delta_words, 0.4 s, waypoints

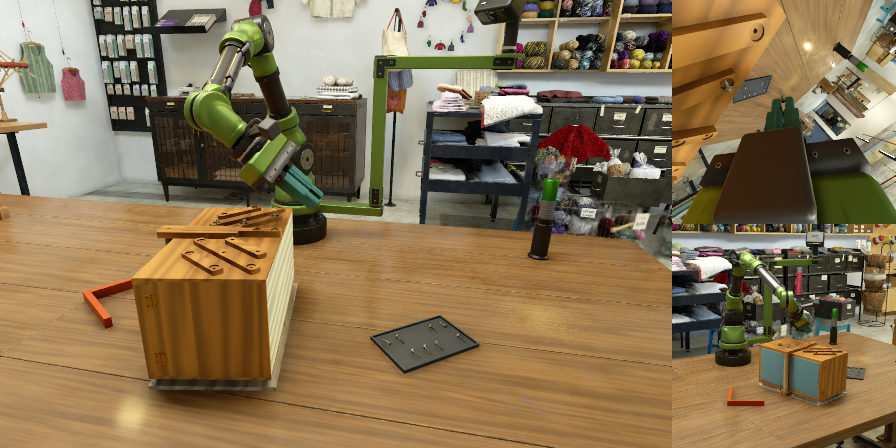R -41 189 685, 74 67 8, 38 -51 77, 6. Camera 400, 0 33 95, 100 -1 0

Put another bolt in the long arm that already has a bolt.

R left 35 up 24 away 35 tipnear 19 cw 4 tipright 14 close 6
